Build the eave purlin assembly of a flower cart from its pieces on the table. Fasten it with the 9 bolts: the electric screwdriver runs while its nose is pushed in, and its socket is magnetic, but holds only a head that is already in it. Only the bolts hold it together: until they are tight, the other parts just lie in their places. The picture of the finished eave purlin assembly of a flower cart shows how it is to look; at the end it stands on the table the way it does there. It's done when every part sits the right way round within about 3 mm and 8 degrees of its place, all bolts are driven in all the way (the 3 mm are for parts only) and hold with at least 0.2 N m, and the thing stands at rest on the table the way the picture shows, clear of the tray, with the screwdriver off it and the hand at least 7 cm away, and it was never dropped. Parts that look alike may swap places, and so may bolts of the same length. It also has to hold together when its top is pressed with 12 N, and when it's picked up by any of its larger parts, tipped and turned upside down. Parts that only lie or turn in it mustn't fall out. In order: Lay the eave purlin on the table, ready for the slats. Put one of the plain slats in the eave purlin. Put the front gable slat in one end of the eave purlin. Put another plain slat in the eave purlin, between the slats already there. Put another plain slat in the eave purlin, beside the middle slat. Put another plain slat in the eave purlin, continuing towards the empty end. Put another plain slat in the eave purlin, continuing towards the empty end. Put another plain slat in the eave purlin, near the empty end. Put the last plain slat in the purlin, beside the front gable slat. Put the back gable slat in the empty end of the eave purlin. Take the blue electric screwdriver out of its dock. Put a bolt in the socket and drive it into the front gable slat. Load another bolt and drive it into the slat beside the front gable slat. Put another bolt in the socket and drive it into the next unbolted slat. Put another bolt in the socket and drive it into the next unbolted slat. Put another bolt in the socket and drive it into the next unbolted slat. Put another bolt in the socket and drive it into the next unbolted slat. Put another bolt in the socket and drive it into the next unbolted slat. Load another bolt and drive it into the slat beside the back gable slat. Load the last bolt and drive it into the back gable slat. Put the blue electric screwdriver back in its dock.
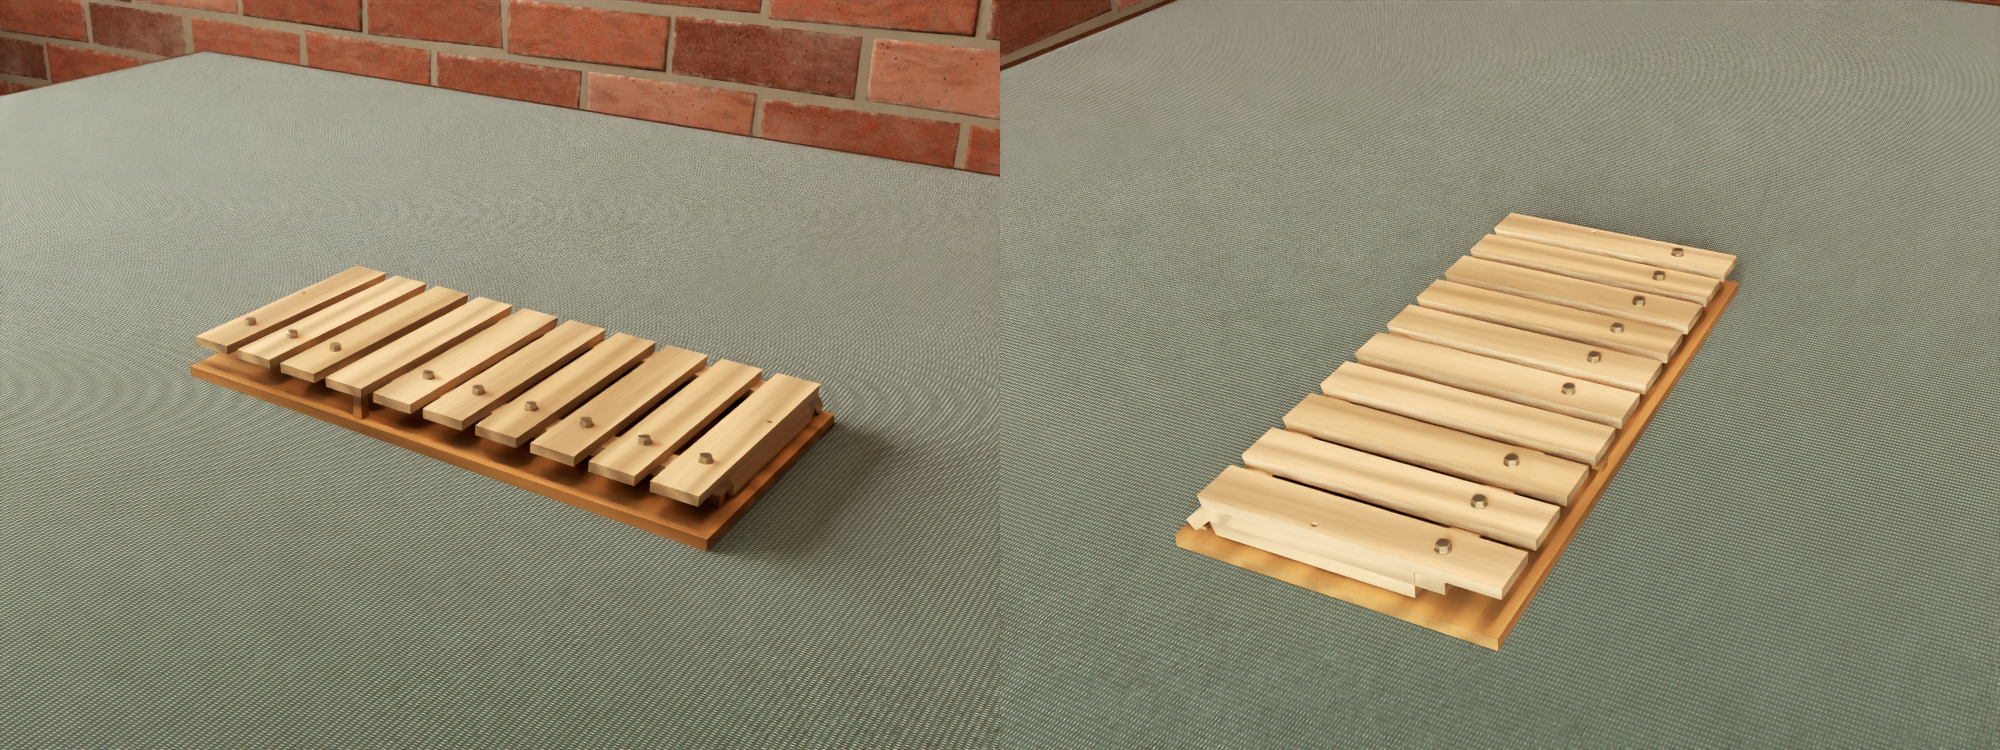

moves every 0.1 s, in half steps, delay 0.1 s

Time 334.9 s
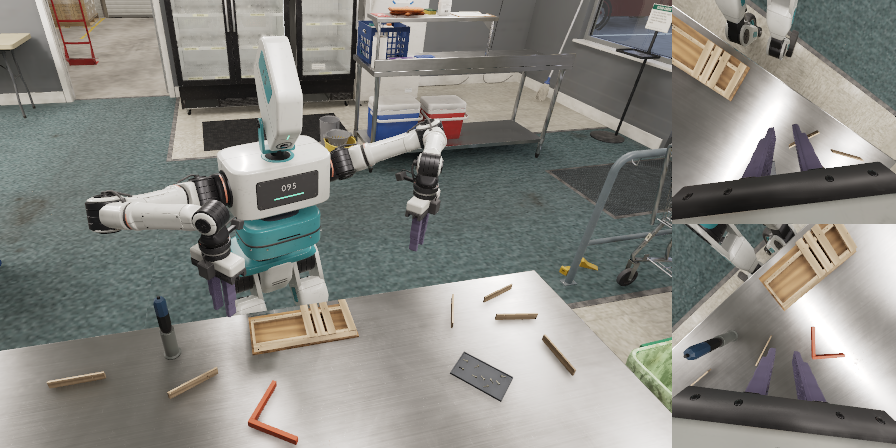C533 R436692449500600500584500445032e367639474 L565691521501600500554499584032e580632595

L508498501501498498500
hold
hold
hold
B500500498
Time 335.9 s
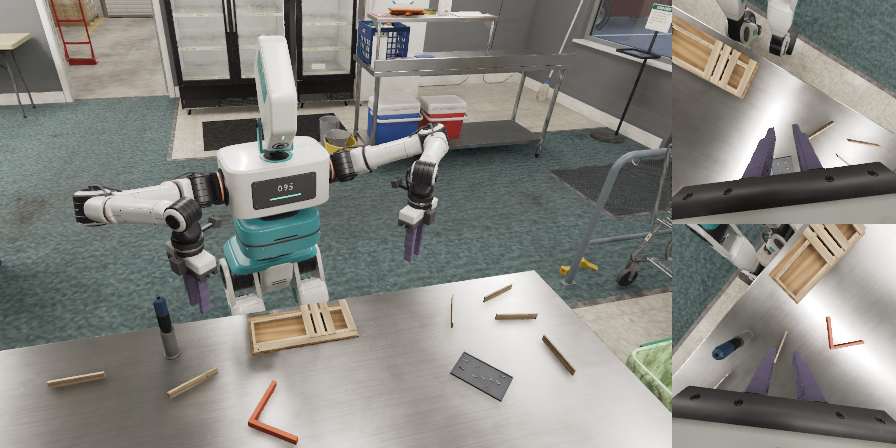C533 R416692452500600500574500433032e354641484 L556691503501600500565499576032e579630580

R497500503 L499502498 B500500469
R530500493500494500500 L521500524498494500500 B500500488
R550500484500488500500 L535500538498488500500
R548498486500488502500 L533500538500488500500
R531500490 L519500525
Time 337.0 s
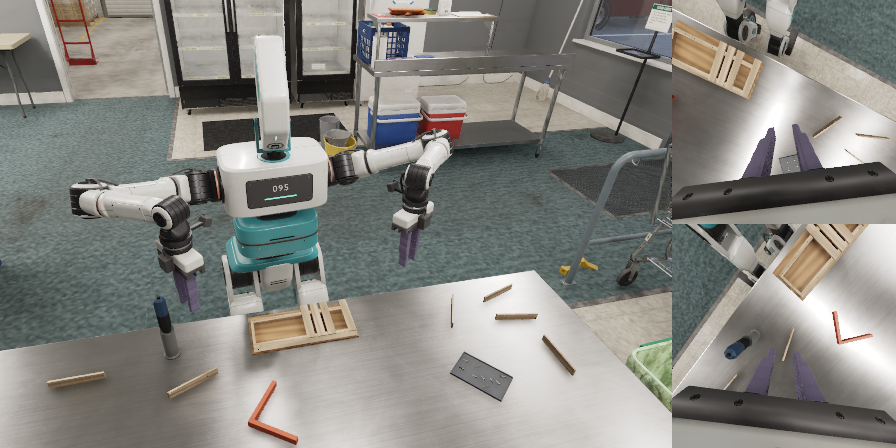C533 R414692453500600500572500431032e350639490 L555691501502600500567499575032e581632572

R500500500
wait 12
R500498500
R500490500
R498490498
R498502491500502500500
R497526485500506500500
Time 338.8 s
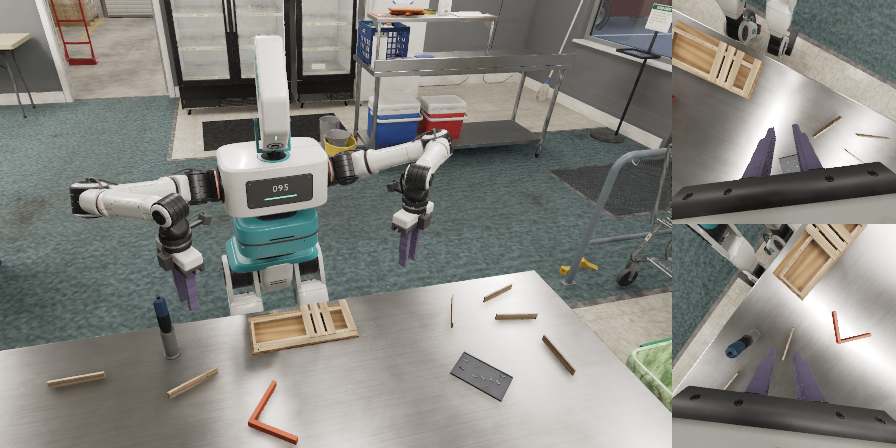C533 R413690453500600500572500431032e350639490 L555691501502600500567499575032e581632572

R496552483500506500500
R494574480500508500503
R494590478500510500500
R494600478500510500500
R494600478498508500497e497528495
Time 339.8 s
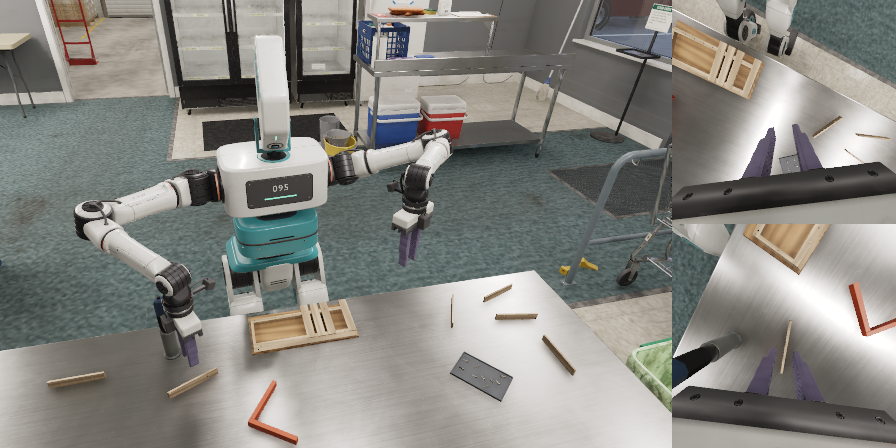C533 R411731444500600500562500422030e350653486 L555691501502600500567499575032e581632572

R500534498
R500518500
hold
hold
hold
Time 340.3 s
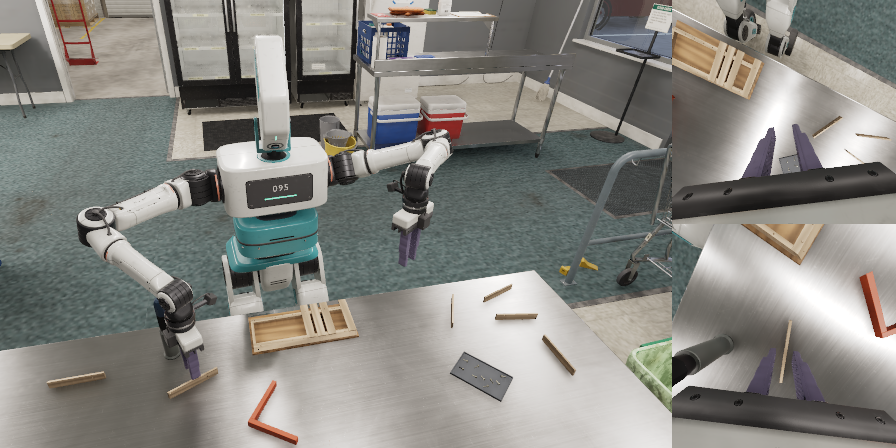C533 R411742443500600500561500421030e351657485 L555691501502600500567499575032e581632572

hold
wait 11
R500504498500500500503
R499510496
R497520495500500500496e505500497
R497530495
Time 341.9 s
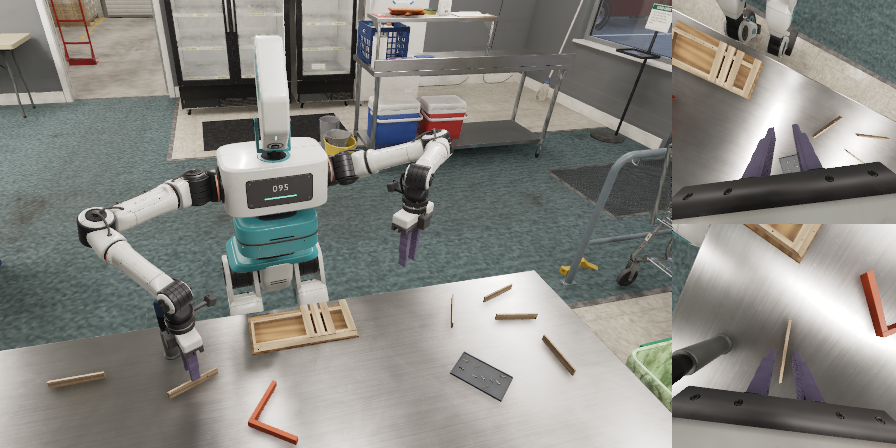C533 R410743442500600500561500421033e351657485 L555691501502600500567499575032e581632572

R499534494
R499534496
R498528498
R500518500
R500510500
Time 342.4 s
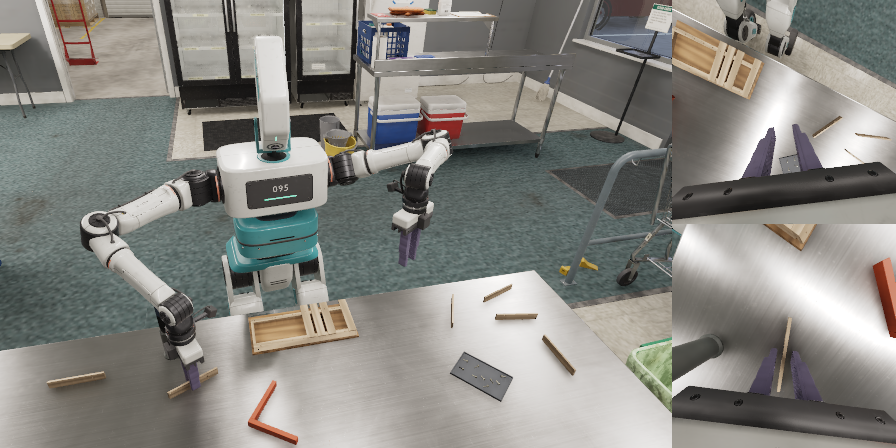C533 R410752441500600500561500421026e353659484 L555691501502600500567499575032e581632572

R500504500
hold
R500500500500500500474
hold
hold
hold
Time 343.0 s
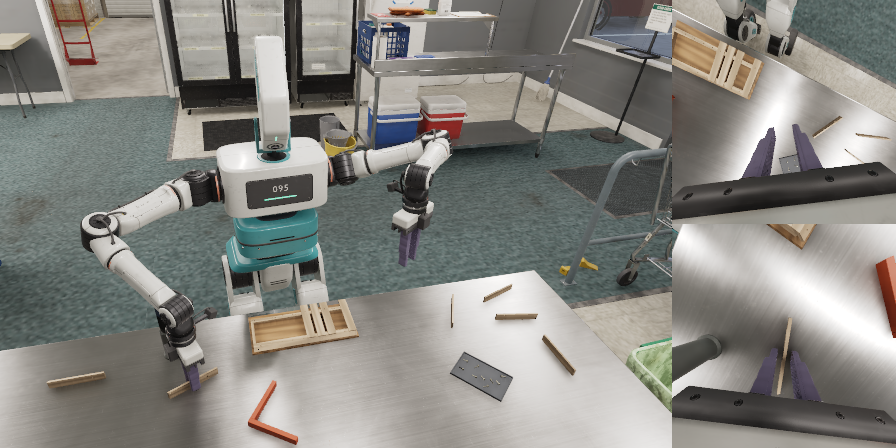C533 R410753441500600500561500421014e353660484 L555691501502600500567499575032e581632572

hold
hold
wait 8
R498500500503500503500
R500500500510500508500
R500500498517502514500
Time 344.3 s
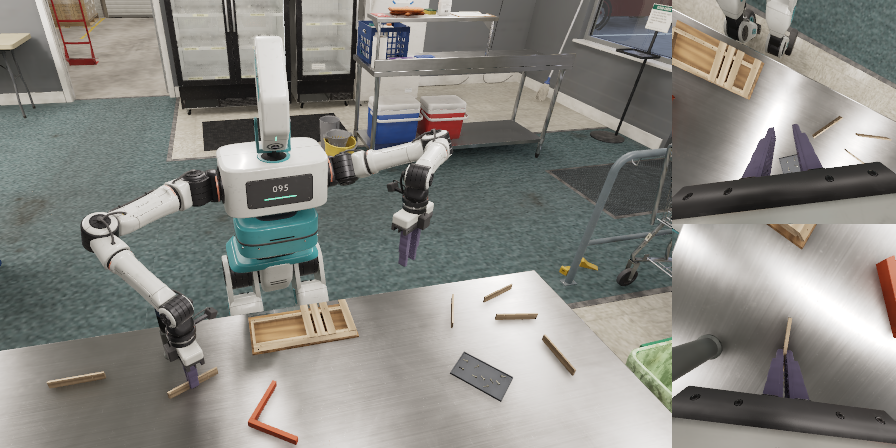C533 R410753441499600501561501421004e354660483 L555691501502600500567499575032e581632572

R500500498523500517500
R500500498523500517500
R502500498521500517500
R502500500514500511500
R502500500507500506514
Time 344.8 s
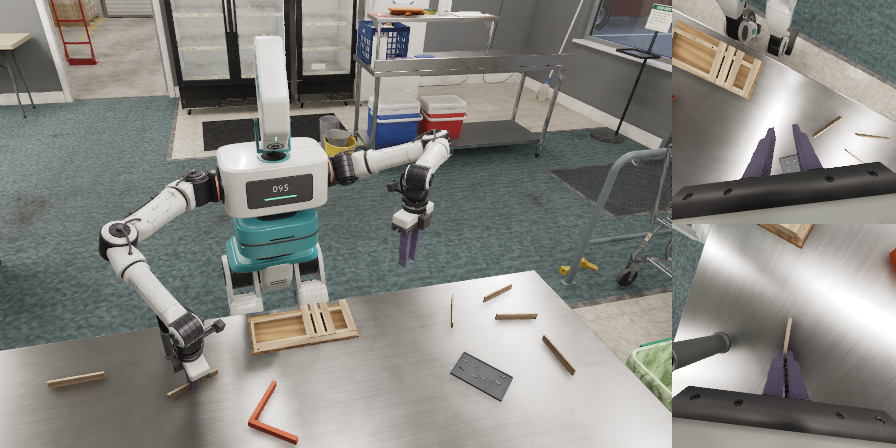C533 R410752441485597521558526423004e369661475 L555691501502600500567499575032e581632572

R500500498503500503505
R500500498502500502509
R503500497
R503498495500500500509
R503498495
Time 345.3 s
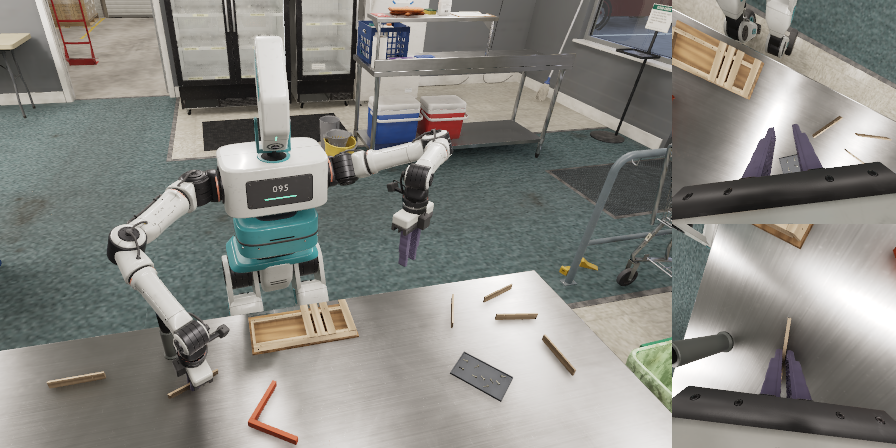C533 R410752440481595525557531424010e373662474 L555691501502600500567499575032e581632572

R503498497498500500506
R505498497
R503496495500500500505
R503498495
R503500497500500500503
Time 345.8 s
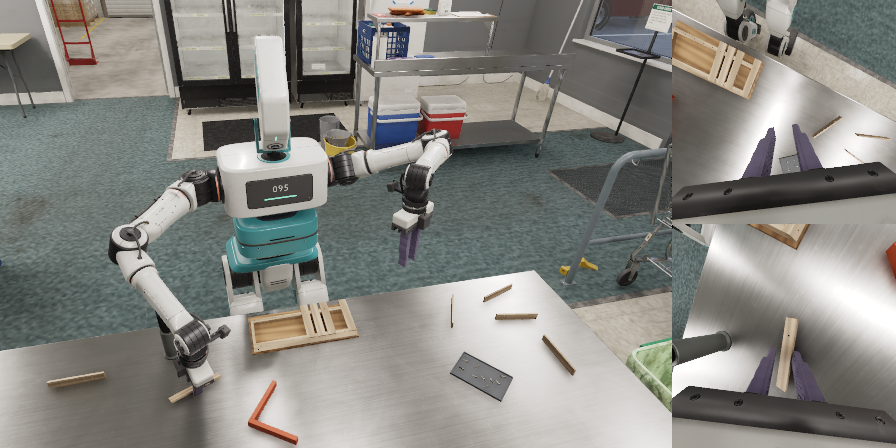C533 R411752439481595524557530424031e374662473 L555691501502600500567499575032e581632572

R502498498
R502498498
R500498498497500497500
R500500498493500494500
R500500498486500489500
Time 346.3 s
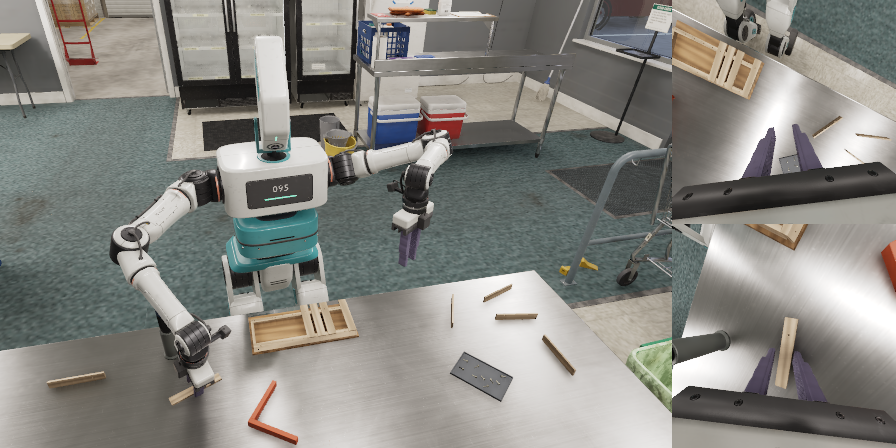C533 R412752438482595524557530424034e374662473 L555691501502600500567499575032e581632572

R500500500481500486504
R500498500477500483500
R500496500477500483500
R500498500483500486500e454490525
R502500500488500489500
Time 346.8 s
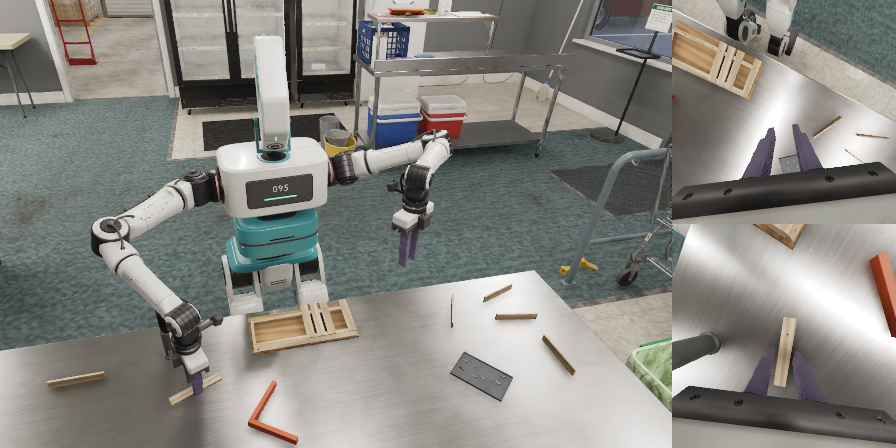C533 R412751438495600505560507421034e360660479 L555691501502600500567499575032e581632572

hold
R500500500498500498500
hold
hold
hold
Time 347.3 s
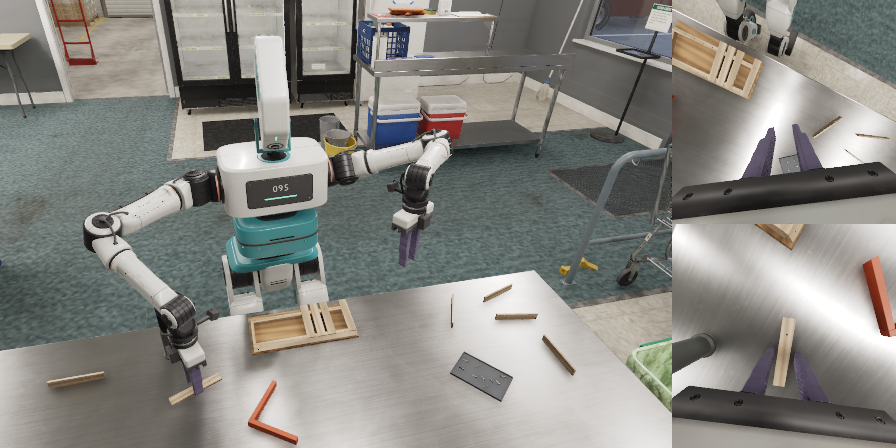C533 R412751438500600500561499420038e356659482 L555691501502600500567499575032e581632572

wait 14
R500500500500500500503
R498504500
R498512500500500500497
R498516500
R500514498
R500510500
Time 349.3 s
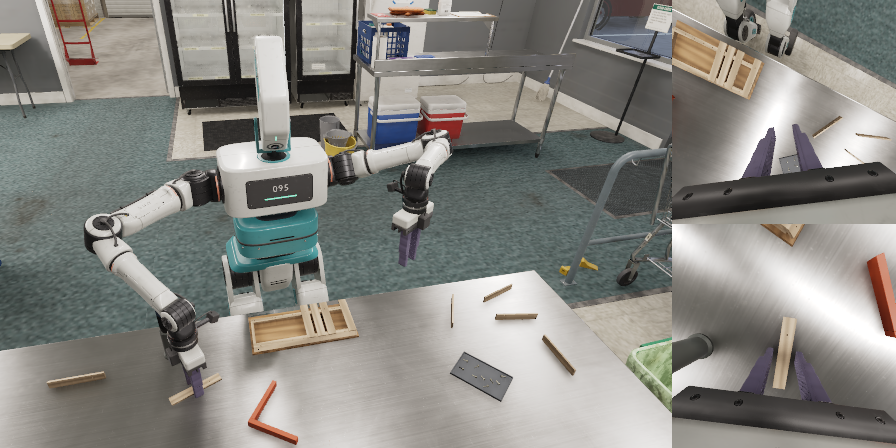C533 R412753438500600500561499420035e356660482 L555691501502600500567499575032e581632572

hold
hold
R500500500500502500466
hold
hold
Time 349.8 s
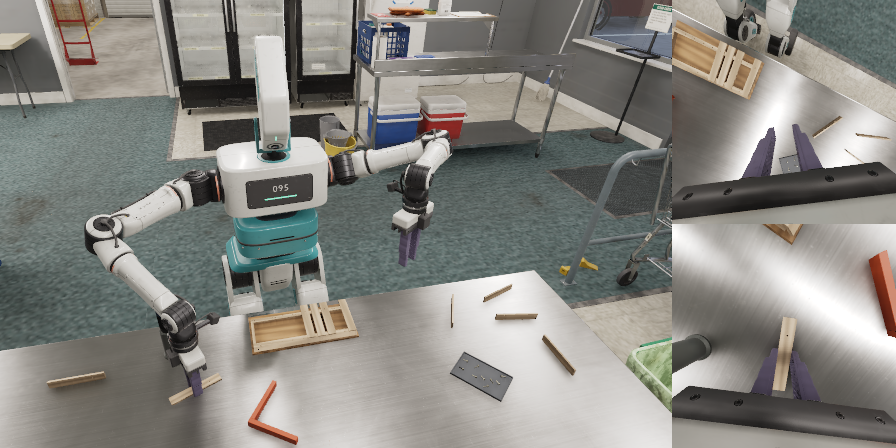C533 R412754438500600500560499420023e356660482 L555691501502600500567499575032e581632572

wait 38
R500492500
R500482500
R507470506500496500500
R517460516500490500500
R533454528500482498500
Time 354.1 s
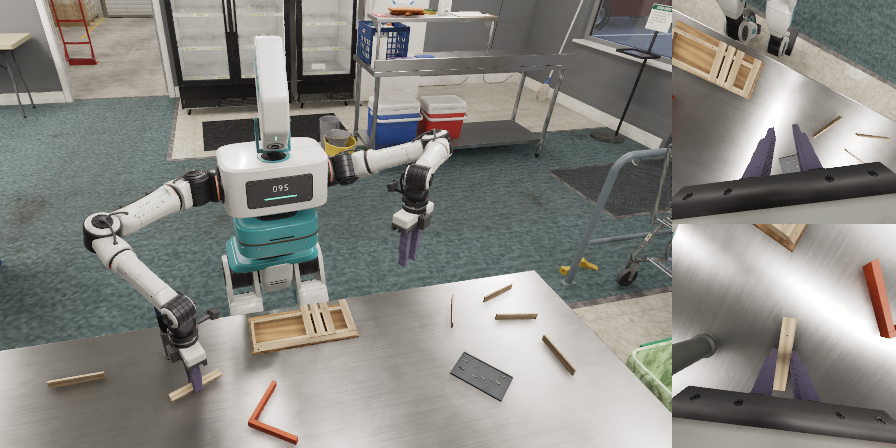C533 R413749439501600499562499421023e356659482 L555691501502600500567499575032e581632572

R547454541501474496500
R558462553501466496500
R569472562501462494500e518484492
R576480567501462494500
R577486570501460494500
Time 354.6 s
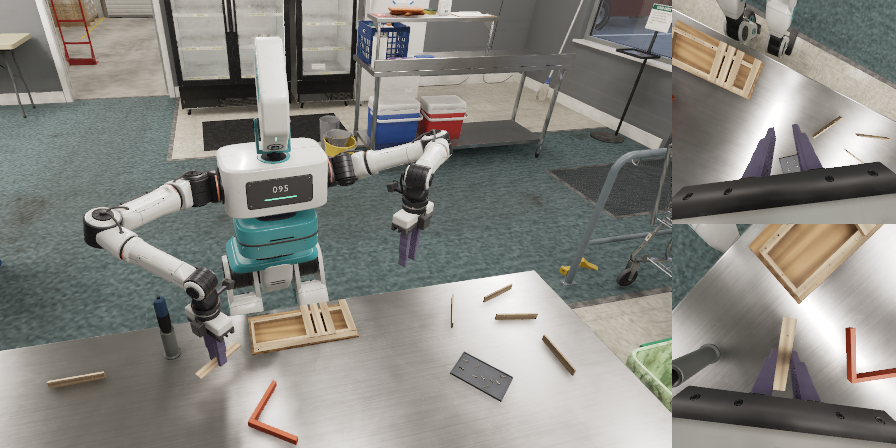C533 R428739453504600500582496442023e357655481 L555691501502600500567499575032e581633572

R578490568502460492500
R579494570500460492500
R579492570500460492500
R577492570497460493500e554490479
R579494570497460493500
